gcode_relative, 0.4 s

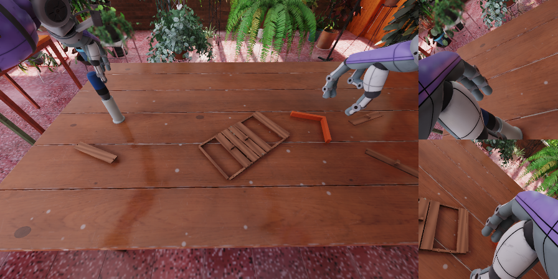R 485 -300 253, 0 0 -100, 98 21 0, 48, tips 15 15 124, 24 78 125, 6 78 125, -10 40 66. L 679 323 221, 0 0 -100, -96 -29 0, 58, tips 15 -11 125, 21 -84 125, 4 -83 125, -12 -84 122. Base. Head -1 50. Camera 182 -1 481, 64 -1 -77, -1 -100 0

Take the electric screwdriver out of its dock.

T1 G91 G1 X0.0 Y0.0 Z0.0 A0.0 B0.0 C0.0 S47.4
T2 G91 G1 X16.5 Y47.8 Z17.9 A0.1 B0.0 C-2.4 S57.8
